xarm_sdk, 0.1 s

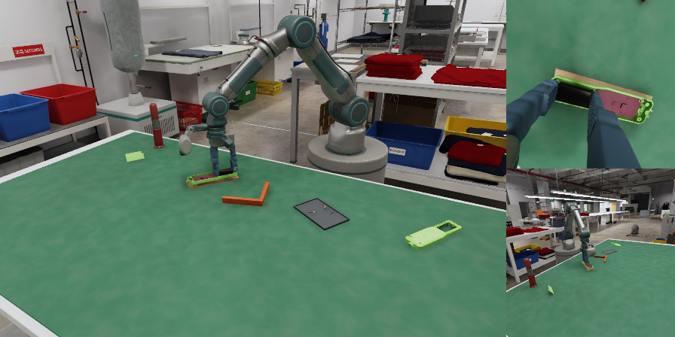R 519 -325 32, 3 -2 -100, 79 -61 3, 53. Base. Camera 1449 383 588, -78 -47 -43, -50 86 -2
arm.set_servo_cartesian([518.6, -324.7, 31.9, 178.1, 0.0, 52.5])
arm.set_gripper_position(496)
base.move(0.0, 0.0, 0.0)

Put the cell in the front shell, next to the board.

arm.set_servo_cartesian([518.7, -324.9, 31.4, 178.1, 0.0, 52.5])
arm.set_gripper_position(642)
